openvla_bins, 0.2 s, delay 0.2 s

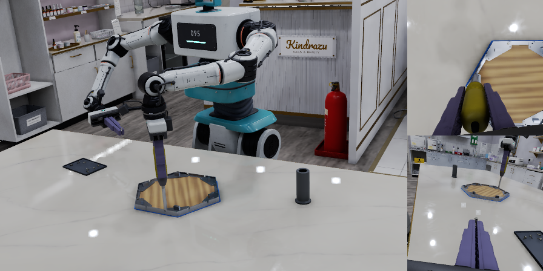R -333 -16 2024, 58 45 -68, -81 25 -53, 2. L -123 103 1469, 8 94 33, -19 -31 93, 34. Base. Camera 721, -7 -94 -34

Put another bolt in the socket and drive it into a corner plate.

128 128 128 128 128 128 0 128 125 127 128 128 128 48 128 128 128
